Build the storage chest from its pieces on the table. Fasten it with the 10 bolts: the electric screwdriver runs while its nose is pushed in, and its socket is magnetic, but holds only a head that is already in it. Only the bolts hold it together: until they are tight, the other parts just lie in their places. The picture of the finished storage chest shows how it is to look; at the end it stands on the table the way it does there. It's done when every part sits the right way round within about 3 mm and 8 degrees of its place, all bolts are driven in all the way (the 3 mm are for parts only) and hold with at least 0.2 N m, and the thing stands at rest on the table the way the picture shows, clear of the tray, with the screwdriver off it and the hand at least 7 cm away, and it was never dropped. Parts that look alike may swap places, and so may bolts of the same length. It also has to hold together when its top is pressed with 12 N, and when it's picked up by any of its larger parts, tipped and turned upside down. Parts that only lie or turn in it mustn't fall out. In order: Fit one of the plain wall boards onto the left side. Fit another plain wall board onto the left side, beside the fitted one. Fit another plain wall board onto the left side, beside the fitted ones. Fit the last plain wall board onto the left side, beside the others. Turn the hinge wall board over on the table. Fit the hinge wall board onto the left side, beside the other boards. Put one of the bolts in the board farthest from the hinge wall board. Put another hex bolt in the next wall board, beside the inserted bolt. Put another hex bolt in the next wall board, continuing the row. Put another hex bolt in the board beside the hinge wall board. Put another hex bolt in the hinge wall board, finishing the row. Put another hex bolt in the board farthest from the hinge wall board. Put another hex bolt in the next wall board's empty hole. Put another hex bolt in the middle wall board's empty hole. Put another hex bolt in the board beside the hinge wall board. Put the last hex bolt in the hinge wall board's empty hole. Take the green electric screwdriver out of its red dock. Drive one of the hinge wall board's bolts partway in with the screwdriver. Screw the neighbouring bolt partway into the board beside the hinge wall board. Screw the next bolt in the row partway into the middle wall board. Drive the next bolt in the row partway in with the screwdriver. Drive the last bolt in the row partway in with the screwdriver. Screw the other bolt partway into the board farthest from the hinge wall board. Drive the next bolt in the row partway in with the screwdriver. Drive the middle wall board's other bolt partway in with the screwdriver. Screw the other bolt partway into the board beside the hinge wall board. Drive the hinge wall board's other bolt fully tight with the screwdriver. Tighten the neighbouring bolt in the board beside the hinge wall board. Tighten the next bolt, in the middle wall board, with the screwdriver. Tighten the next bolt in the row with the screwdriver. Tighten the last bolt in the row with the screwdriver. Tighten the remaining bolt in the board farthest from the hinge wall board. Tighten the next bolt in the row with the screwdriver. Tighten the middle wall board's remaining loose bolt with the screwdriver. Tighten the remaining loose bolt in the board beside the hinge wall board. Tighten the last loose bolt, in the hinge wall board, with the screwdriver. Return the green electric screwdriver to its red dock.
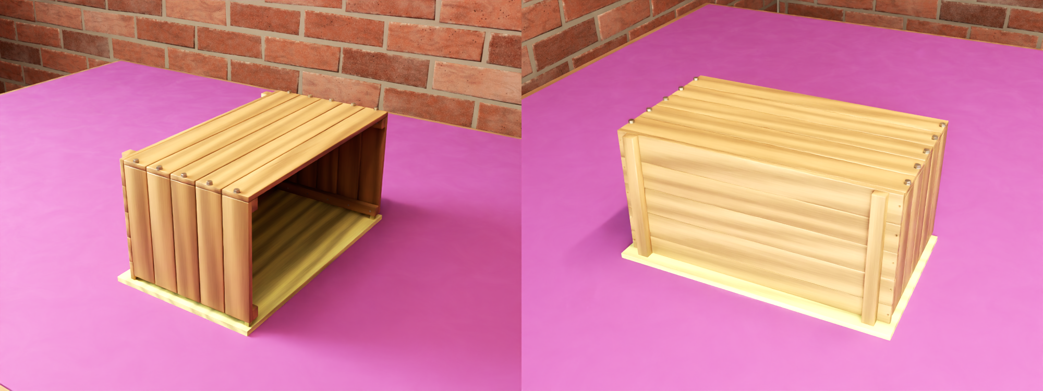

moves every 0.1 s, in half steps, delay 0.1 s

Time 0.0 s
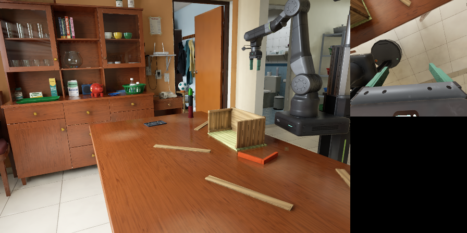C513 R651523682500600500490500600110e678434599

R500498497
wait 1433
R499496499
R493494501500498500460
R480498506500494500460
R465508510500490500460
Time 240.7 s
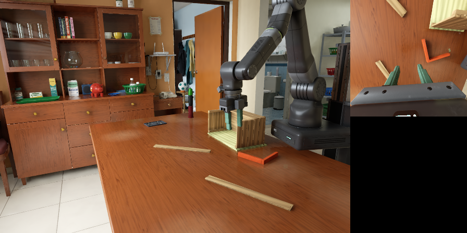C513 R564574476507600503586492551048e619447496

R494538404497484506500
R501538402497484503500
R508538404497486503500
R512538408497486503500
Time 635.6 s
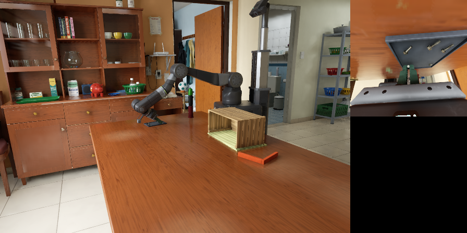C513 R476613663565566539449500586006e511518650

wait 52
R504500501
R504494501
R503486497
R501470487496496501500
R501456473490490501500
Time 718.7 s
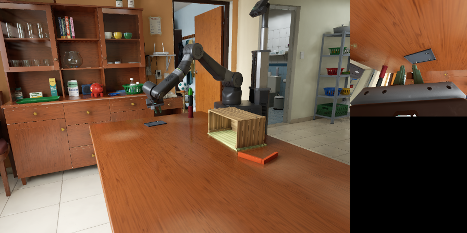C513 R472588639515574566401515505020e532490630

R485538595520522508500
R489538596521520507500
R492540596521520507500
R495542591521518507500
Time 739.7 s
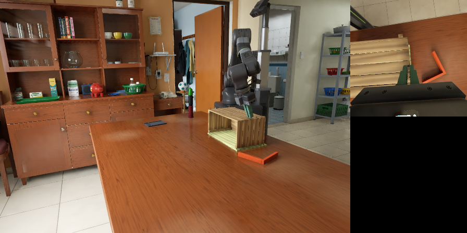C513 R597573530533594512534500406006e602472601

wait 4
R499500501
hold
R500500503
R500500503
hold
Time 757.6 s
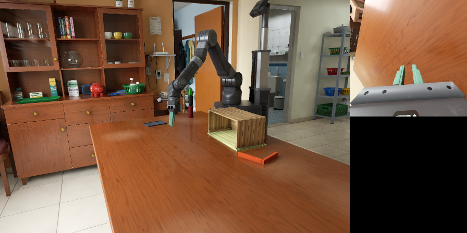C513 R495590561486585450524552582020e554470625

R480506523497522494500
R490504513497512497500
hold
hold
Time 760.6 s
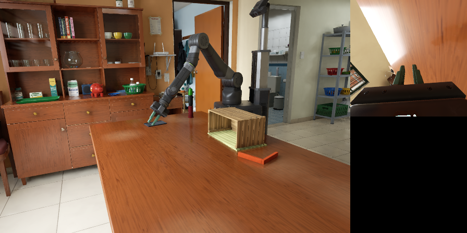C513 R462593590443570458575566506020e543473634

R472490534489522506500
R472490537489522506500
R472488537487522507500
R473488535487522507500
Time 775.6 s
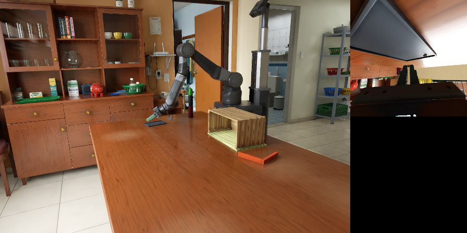C513 R449606662416554505498506400006e524484654

R494486463516482499500
R494488460516480499500
R494488460516478501500
R496488459516478501500
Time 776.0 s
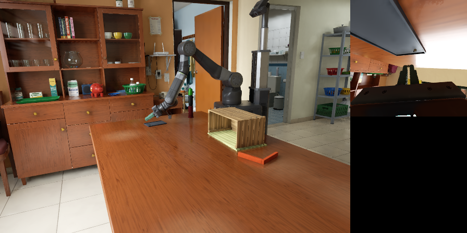C513 R447603653416554499513518403006e526482651

R496486459517478503500
R493486459518480501500
R494486460517480500500
R497486460516478501500
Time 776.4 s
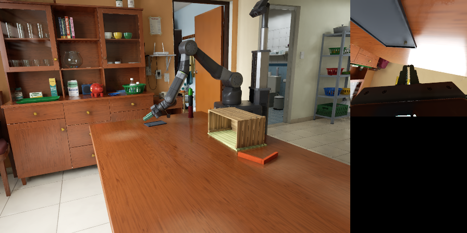C513 R446600643416554492530533410006e528481648

R500488460517478503500
R500488460517480503500
R500486460517480503500
R500486460517480503500
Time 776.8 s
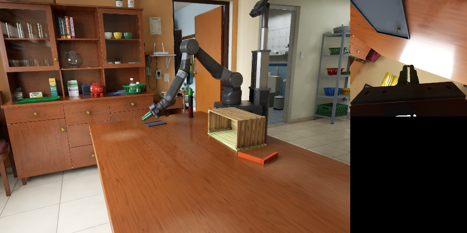C513 R445598635417554487541543420006e530480645

R498486459516478504500
R497486458516478504500
R498486459517480506500
R501488459517480506500
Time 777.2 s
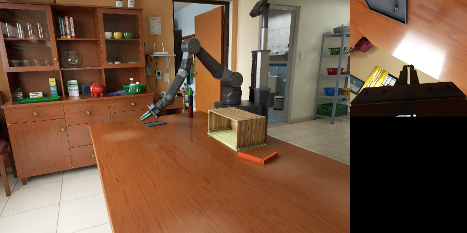C513 R445596625418554481551555434006e532479642

R503488460516480504500
R504486462516480504500
R506486460517480506500
R508488460517480506500
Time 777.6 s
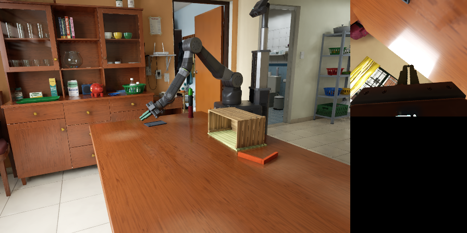C513 R445593616419553475558564450006e534478639

R510492462517480503500
R511496463514478500500
R517500463514478497500
R521504465514480494500
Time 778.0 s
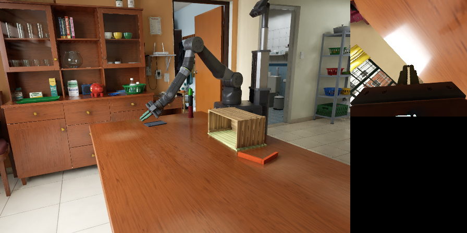C513 R448593607423557469564570468006e536477637

R523508466513480493500
R525508466513478493500
R528508466513478493500
R530506467513478493500
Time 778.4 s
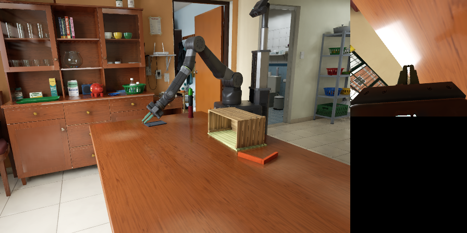C513 R454596598433565463572568489006e538477635

R528506469511478494500
R530504467511476494500
R532506467510476493500
R532506470510478493500
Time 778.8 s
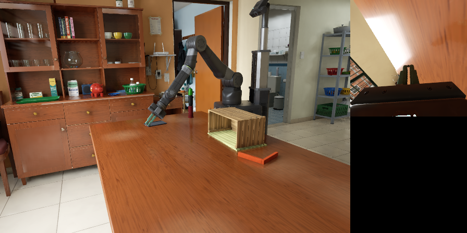C513 R460597592442571459576565506006e540476633

R532504470511476494500
R535502470511476494500
R537502472508476494500
R535502473508474494500
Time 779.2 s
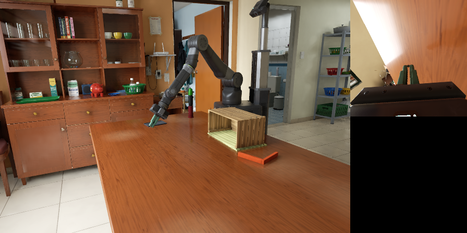C513 R468598584454577455575560527006e542475631

R535500476510474496500
R537500477510476496500
R537500477508476494500
R535498476508474494500
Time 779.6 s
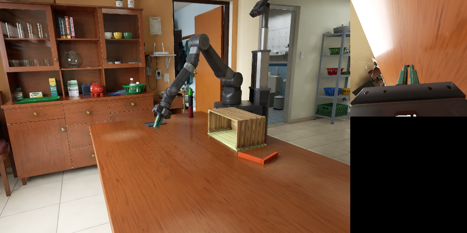C513 R475599580465581454571556543006e544474630

R532498476508474497500
R532496476506474500500
R530494476506474503500
R524490476507474504500
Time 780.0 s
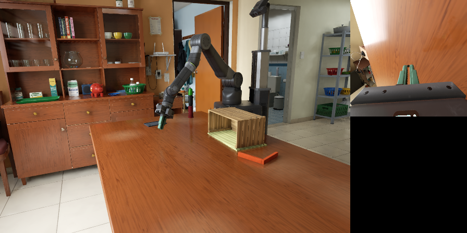C513 R482598573475584452559552562006e546474628

R521488476506474506500
R523488474504474507500
R524490476504476507500
R523488477504476507500
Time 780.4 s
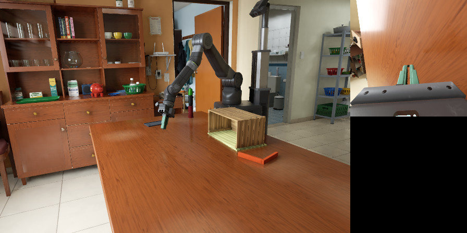C513 R486597568480585452545552572006e549473626

R521486479504474507500
R524488479504474507500
R525490477504474507500
R524490479503474506500
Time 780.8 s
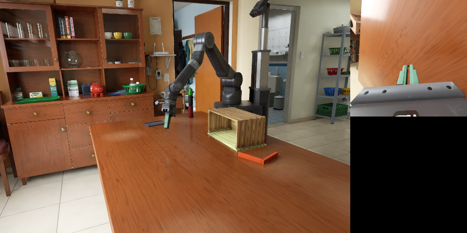C513 R491594563485586451527551582006e552473624

R524490479503474506500
R525490480504474507500
R525488480504474507500
R524488482504474507500
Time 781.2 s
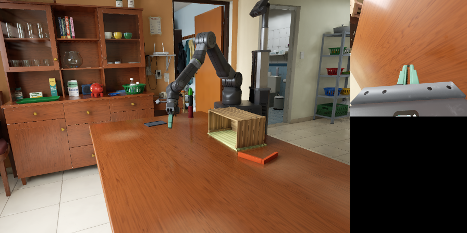C513 R496592558490587451507550587006e554472622

R523490480501474507500
R524490482501474507500
R524490482501476507500
R525488483501476507500
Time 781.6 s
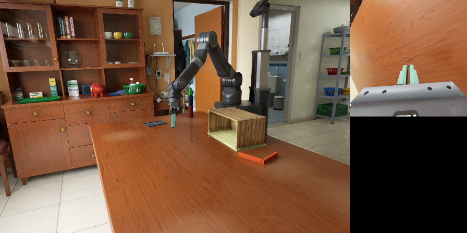C513 R501591553495587451488548587006e556472621

R525488483503474508500
R525490483503474508500
R525490483503474506500
R525488483503474506500
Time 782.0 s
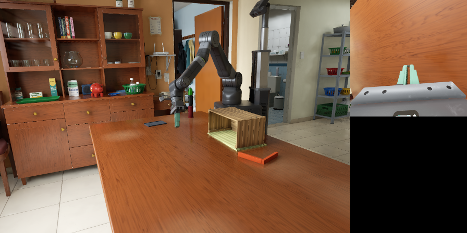C513 R506589549500588453468545583006e559471619

R525488483501474507500
R525486486501474507500
R525488486501474507500
R525488486500474506500
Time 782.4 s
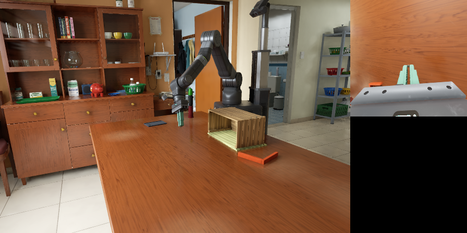C513 R512586545504589455449541576006e561471618

R527490487500474506500
R525488489501474507500
R527488487501474507500
R528490486500474506500
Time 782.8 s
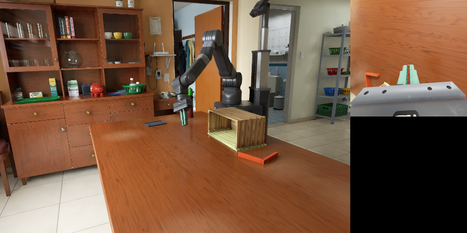C513 R517584542509590457433538564006e563470616

R527490487499474507500
R523490491500478506500
hold
hold
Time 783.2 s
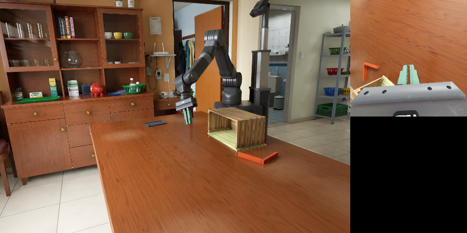C513 R521583539512590458423535553006e565470615

R501498501
hold
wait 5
R507496499500494503500
R518494493499482504500
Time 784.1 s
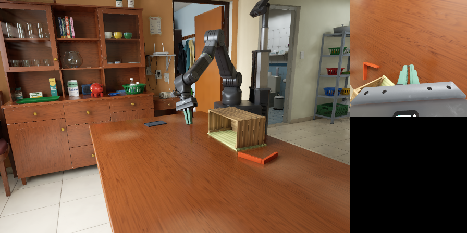C513 R522583539512590458422534552006e566470615

R525490489500476506500
R527488490500474506500
R527488490500474506500
R527490490500474506500
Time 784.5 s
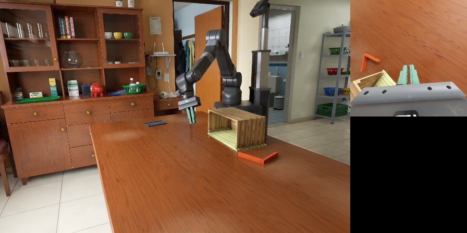C513 R527581536516591461412531536006e568470614

R527490490500472506500
R528490491499472504500
R530490490497474506500
R530490490499474507500
